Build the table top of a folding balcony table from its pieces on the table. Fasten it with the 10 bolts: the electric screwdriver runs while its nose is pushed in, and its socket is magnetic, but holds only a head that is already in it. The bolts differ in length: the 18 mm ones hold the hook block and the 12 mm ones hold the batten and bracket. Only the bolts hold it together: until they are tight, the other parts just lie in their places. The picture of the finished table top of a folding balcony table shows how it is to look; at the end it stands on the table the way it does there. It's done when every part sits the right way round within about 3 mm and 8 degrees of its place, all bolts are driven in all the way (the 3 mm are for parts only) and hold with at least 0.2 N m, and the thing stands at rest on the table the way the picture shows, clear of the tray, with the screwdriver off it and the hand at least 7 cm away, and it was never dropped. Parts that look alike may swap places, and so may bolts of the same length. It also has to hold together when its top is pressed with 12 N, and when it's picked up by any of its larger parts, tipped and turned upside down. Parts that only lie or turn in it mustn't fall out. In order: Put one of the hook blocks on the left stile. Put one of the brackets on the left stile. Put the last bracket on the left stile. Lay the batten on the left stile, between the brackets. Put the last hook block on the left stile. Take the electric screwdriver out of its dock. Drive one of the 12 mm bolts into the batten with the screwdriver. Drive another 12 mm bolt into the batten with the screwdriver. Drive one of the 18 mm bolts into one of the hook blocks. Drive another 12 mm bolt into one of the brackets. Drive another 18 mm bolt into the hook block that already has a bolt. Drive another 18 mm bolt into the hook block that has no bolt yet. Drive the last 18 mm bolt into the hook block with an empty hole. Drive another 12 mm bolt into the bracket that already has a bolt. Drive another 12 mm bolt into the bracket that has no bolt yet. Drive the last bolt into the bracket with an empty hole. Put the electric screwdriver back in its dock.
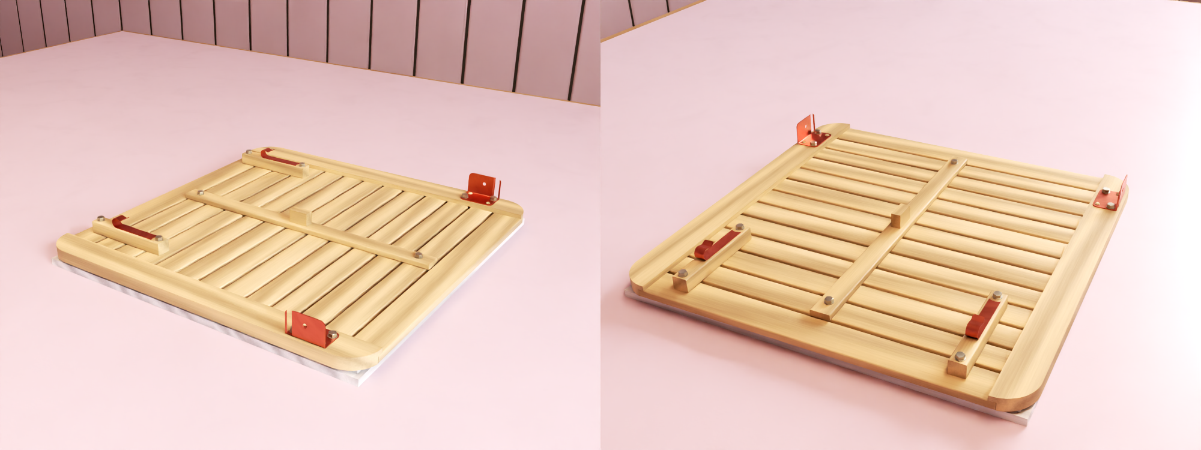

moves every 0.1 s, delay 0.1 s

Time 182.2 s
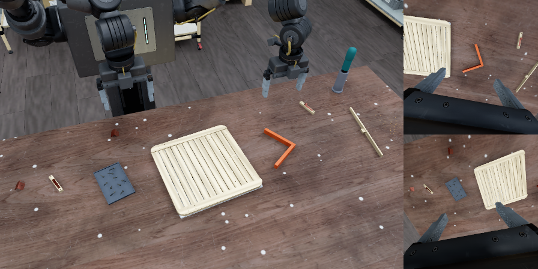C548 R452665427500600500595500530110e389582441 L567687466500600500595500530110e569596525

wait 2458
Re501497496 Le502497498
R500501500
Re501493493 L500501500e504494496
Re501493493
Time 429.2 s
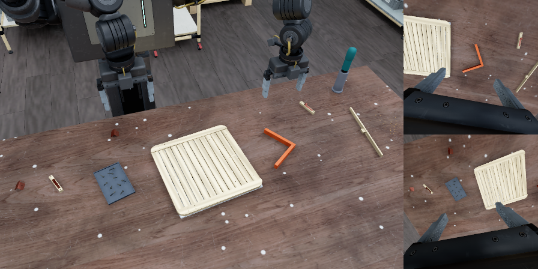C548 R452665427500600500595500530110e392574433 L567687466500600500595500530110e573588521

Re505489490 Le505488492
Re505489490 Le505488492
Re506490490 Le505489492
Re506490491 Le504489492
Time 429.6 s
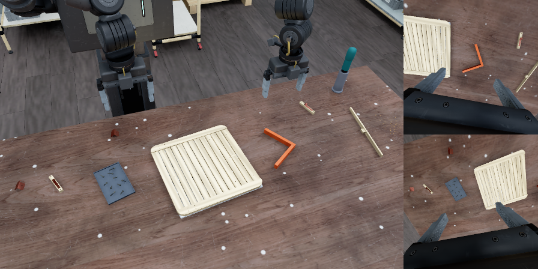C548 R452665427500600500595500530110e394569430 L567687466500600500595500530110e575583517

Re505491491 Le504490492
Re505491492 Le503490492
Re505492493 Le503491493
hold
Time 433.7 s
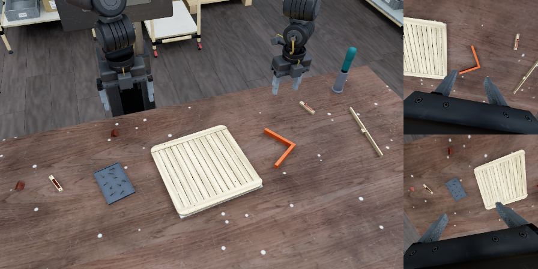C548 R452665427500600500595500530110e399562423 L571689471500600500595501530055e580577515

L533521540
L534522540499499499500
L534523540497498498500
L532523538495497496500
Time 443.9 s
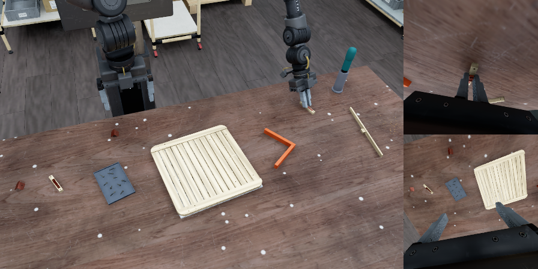C548 R452665427500600500595500530110e399562423 L613750516528586458583500555010e579634571

L499486500
L495477498501503500500
L488471495502506500500
L477468489504512501500
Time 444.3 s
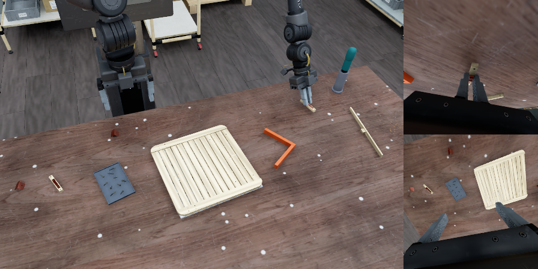C548 R452665427500600500595500530110e399562423 L612745516528587458584500555010e581628571

L466470484505517501500
L457473478506522501500
L451477475506525501500
L448481473506528501500
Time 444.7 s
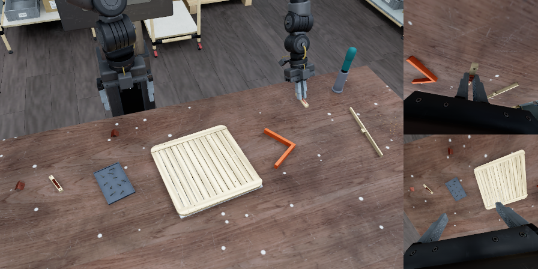C548 R452665427500600500595500530110e399562423 L601734511519589459593497536010e585615567

L446485473506529502500
L445488474505529502500
L445491475504529502500
L445493475502530502500
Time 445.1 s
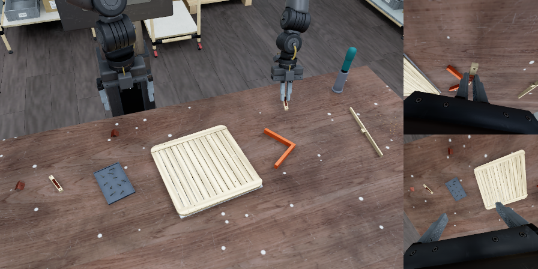C548 R452665427500600500595500530110e399562423 L581727500503592462600497500010e585613565

L444495474501530503500
L444497474500530503500
L444499475499530503500
L445501475498529503500
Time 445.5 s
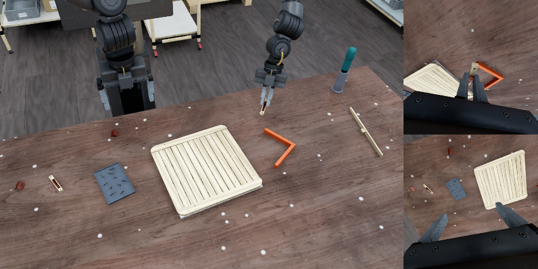C548 R452665427500600500595500530110e399562423 L559725491486593466592500461010e583626565

L444503475497529504500
L444507474496529504500
L445511475495528505500
L449516477495526504500
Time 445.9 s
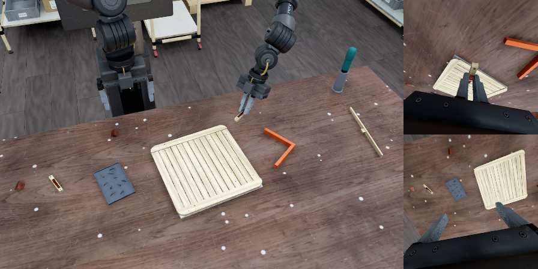C548 R452665427500600500595500530110e399562423 L536727480467590472567501426010e578648553

L456520481495522504500
L468524486495516503500
L479527491496511502500
L490525496
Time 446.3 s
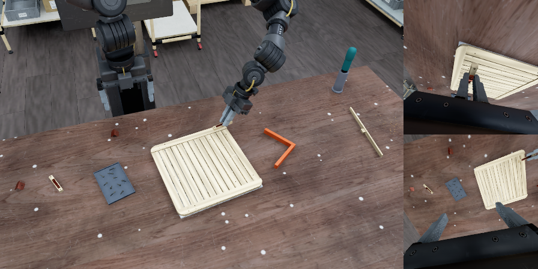C548 R452665427500600500595500530110e399562423 L520735473456587477545499411010e571661544

L497521499
L501515500500500500500
L501510500
hold
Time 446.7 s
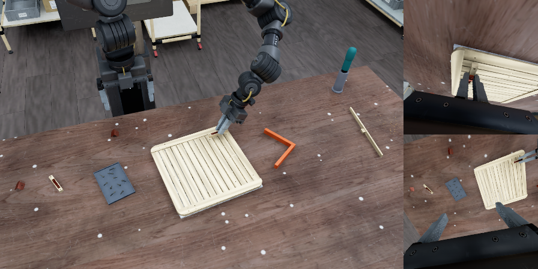C548 R452665427500600500595500530110e399562423 L519742472455586477542498409010e569664543

hold
L500500500
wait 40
L500502501
L499504501
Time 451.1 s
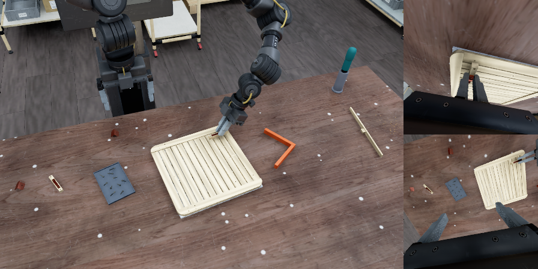C548 R452665427500600500595500530110e399562423 L519744472455586477542498409010e568664543

L499504501
L499504500
L500503500
L500503501
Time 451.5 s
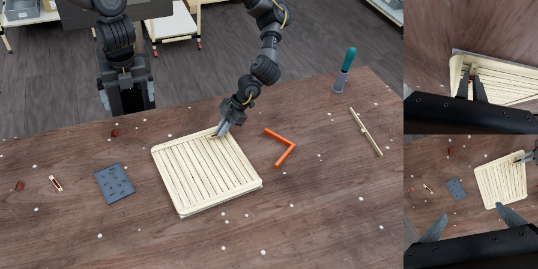C548 R452665427500600500595500530110e399562423 L519745472455586477542498409010e568665544

L501503501
hold
hold
hold
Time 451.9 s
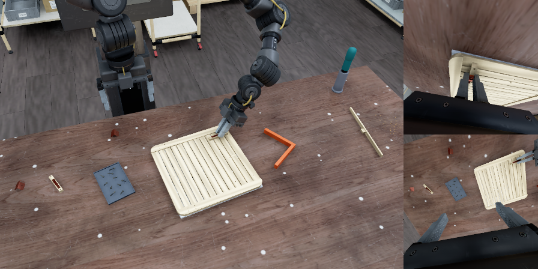C548 R452665427500600500595500530110e399562423 L519746473455586477542497409010e567665544

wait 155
L500501500501501500514
L500501500501501500511
hold
hold
R498502502500500500460 L500496500
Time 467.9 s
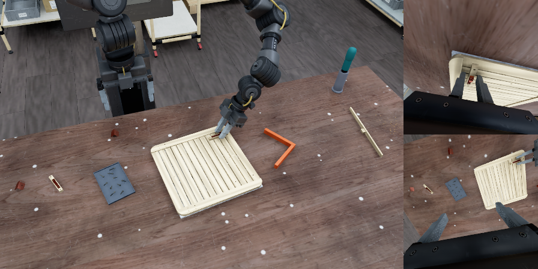C548 R452665427500600500595500530110e399562423 L519746473454586478541498409021e567665543

R495505507500501500460 L500491500
R492510514500503499460 L500482499500499500500
R489514521500506499460 L499473499500498500500
R485519527501512498460 L500464496500495500500
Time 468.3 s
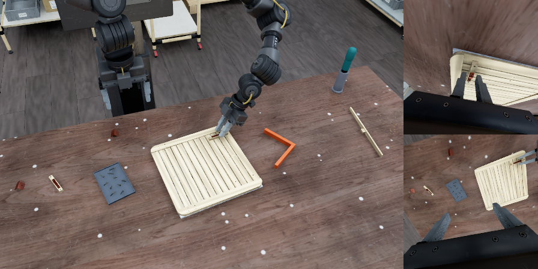C548 R451667430500600500596500528090e398563423 L519743473455586478541498409021e568664543

R481524532501518497470 L502457491500490499500
R478528535501524496500 L505453485501483499500
R476531536502529496500 L507450479501476499500
R476533536503533495500e501528489 L508452475500473500500
